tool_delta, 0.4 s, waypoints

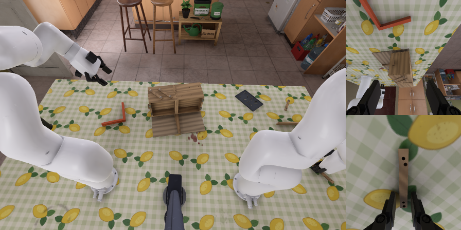R 696 770 215, 0 100 0, -83 0 -56, 26. L -326 541 583, 57 82 -2, 4 0 100, 75. Camera 796, 0 83 55, 100 0 0

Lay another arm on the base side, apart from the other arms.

R500500500500500500474 L500500500
